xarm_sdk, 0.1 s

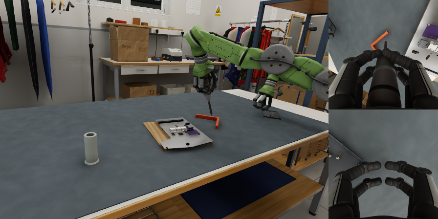R 578 -121 47, 1 34 -94, 1 94 34, 5, tips 19 -11 131, 18 11 131, -18 11 131, -18 -11 131. L 573 323 200, 7 -43 -90, -2 90 -43, 0, tips 22 5 141, 18 -10 144, -18 -9 143, -18 17 145. Base. Camera -129 990 404, 81 -50 -31, -51 -86 6
right.set_servo_cartesian([577.7, -121.1, 47.2, 159.9, 0.3, 179.3])
right.set_gripper_position(35)
right.move_thumb(18.7, -10.7, 130.9)
right.move_index(18.4, 10.6, 130.8)
right.move_middle(-18.4, 11.0, 130.6)
right.move_ring(-18.4, -11.0, 130.7)
left.set_servo_cartesian([573.0, 323.5, 199.9, -154.6, 3.1, -177.6])
left.set_gripper_position(0)
left.move_thumb(21.9, 5.2, 141.5)
left.move_index(18.4, -9.8, 143.5)
left.move_middle(-18.4, -8.8, 143.4)
left.move_ring(-18.4, 16.8, 145.1)
base.move(0.0, 0.0, 0.0)

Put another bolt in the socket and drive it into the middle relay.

right.set_servo_cartesian([577.0, -155.9, 44.0, 167.2, 5.4, 200.1])
right.set_gripper_position(33)
right.move_thumb(18.7, -10.8, 130.9)
right.move_index(18.4, 10.6, 130.9)
right.move_middle(-18.4, 11.1, 130.6)
right.move_ring(-18.4, -11.1, 130.7)
left.set_servo_cartesian([577.6, 359.8, 202.7, -161.0, 3.3, -177.9])
left.move_thumb(18.1, -3.3, 136.5)
left.move_index(18.4, 12.4, 131.0)
left.move_middle(-18.4, 11.9, 130.9)
left.move_ring(-18.4, -11.1, 130.9)
base.move(0.0, 0.1, 0.0)
